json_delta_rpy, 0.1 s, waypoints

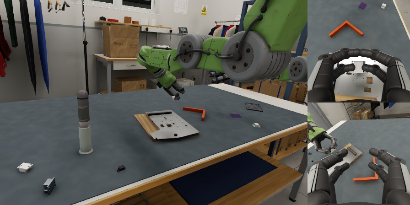R 607 -233 220, 56 74 -37, 67 -67 -32, 45, tips 18 -31 147, 18 31 146, -18 31 146, -18 -31 147. L 588 14 151, -6 -69 -72, -99 11 -2, 0, tips 18 8 130, 18 -4 130, -18 -15 130, -18 15 130. Base. Camera -121 592 404, 81 -50 -31, -51 -86 6

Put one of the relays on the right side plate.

{"right": {"position": {"x": -3.0, "y": -14.5, "z": -19.2}, "rotation": {"roll": -34.5, "pitch": -8.3, "yaw": 21.6}, "thumb": {"thumb_x": 0.0, "thumb_y": -0.6, "thumb_z": 0.0}, "index": {"index_x": 0.0, "index_y": 0.1, "index_z": 0.0}, "middle": {"middle_x": 0.0, "middle_y": -0.2, "middle_z": -0.1}, "ring": {"ring_x": 0.0, "ring_y": 0.2, "ring_z": 0.0}}, "left": {"position": {"x": -0.1, "y": 56.5, "z": -70.0}, "rotation": {"roll": 17.4, "pitch": -0.8, "yaw": -2.9}, "thumb": {"thumb_x": 0.0, "thumb_y": -4.5, "thumb_z": -2.7}, "index": {"index_x": 0.0, "index_y": 6.8, "index_z": -4.7}, "middle": {"middle_x": 0.0, "middle_y": 7.5, "middle_z": -3.9}, "ring": {"ring_x": 0.0, "ring_y": -7.4, "ring_z": -3.8}}}
